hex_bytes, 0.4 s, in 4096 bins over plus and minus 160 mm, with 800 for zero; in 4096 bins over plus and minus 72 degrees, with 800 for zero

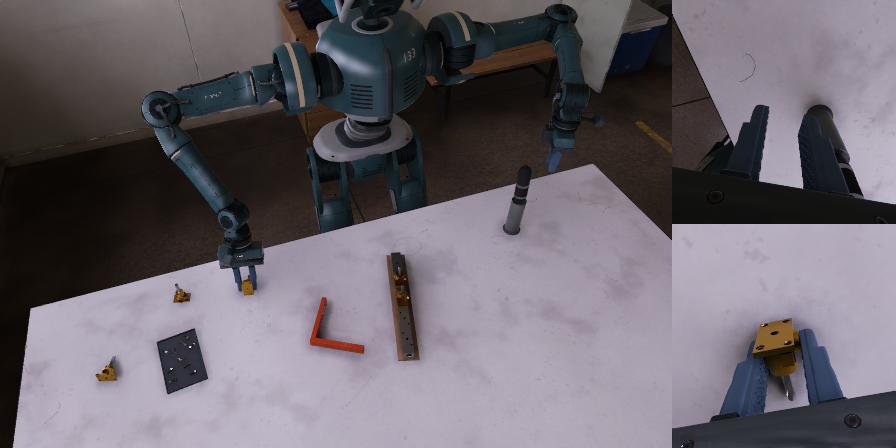R -294 1108 848, 3 95 -30, -99 0 -10, 26. L 534 940 1098, -2 100 -1, -19 -1 -98, 25. Base. Camera 1123, -4 72 69, 100 5 0

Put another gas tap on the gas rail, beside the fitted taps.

8337FF78A80E7FF805FEE6799044C37AF7635EDC4B800800800
